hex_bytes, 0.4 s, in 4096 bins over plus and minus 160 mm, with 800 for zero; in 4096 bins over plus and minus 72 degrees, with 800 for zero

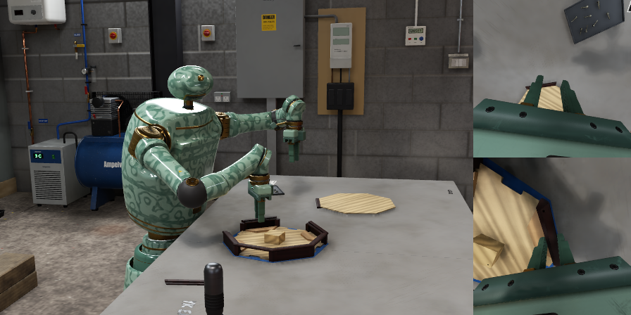R 67 569 1844, 0 100 0, -29 0 96, 21. L 221 442 2218, 0 100 0, 48 0 88, 33. Base. Camera 1373, 0 19 98, 100 2 0

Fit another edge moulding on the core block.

80280580E800800800AD5800800800800800800B20800800800
